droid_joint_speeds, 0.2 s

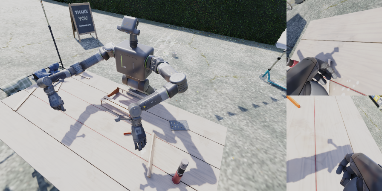R joints 64 33 -39 58 80 -92 -40, 563 -259 128, -29 -1 -96, 51 85 -16, 28, tips 16 17 107, 17 76 108, 6 43 74, -10 40 66, -21 39 59. L joints 109 50 -122 91 71 -71 94, 546 355 142, -12 -12 -99, -65 -74 16, 53, tips 15 -15 124, 21 -79 125, 4 -87 125, -12 -81 122, -27 -82 110. Torso joints 280. Base. Camera 983 611 948, -68 -35 -65, -49 87 5

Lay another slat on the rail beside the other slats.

[0.00, 0.00, 0.00, 0.00, 0.00, 0.00, 0.00, 0.72, 0.000, 0.000, 0.000, 0.000, 0.000, 0.000, 0.000, 0.000, 0.000, 0.000, 0.000, 0.000, 0.000, 0.000, 0.000, -0.09, -0.22, 0.05, -0.37, 0.08, -0.55, 0.82, 0.46, 0.000, -0.006, 0.000, 0.000, 0.006, 0.000, 0.000, 0.000, 0.000, 0.000, 0.000, 0.000, 0.000, 0.000, 0.000, -0.001, 0.000, 0.000, 0.00]
